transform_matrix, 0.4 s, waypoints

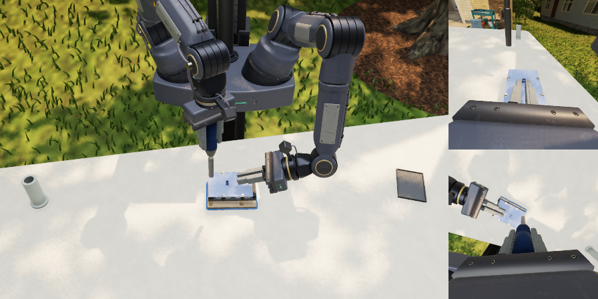R 512 -11 252, -1 0 -100, 60 -80 0, 32. L 472 69 79, -1 -94 -35, -100 0 0, 7. Base. Camera 1233 56 920, -72 -3 -69, -5 100 0
right matrix: 0.799 0.601 -0.006 0.512 0.601 -0.799 -0.005 -0.011 -0.007 0.000 -1.000 0.252; gripper: 0.032
left matrix: 0.000 -1.000 -0.005 0.472 -0.349 0.005 -0.937 0.069 0.937 0.001 -0.349 0.079; gripper: 0.007
base: 0.000 0.000 0.000

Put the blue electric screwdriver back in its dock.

right matrix: 0.800 0.600 -0.007 0.515 0.600 -0.800 -0.007 -0.156 -0.010 0.001 -1.000 0.254; gripper: 0.000
left matrix: -0.165 -0.986 -0.006 0.443 -0.662 0.115 -0.740 0.169 0.731 -0.118 -0.672 0.166; gripper: 0.009
